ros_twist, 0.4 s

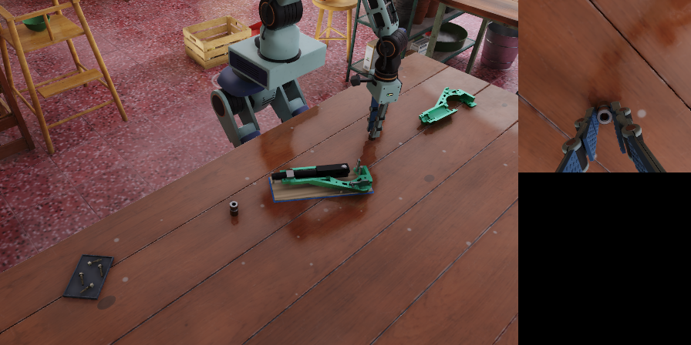R 432 32 41, 0 0 -100, -87 50 0, 21. Base. Camera 1044 -971 880, -56 48 -68, 66 76 0

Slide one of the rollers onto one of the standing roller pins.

twist: {linear: {x: 0.003, y: 0.000, z: 0.021}, angular: {x: 0.00, y: 0.00, z: 0.00}}
gripper: {position: 0.000}
cmd_vel: {linear: {x: 0.000, y: 0.000}, angular: {z: 0.000}}
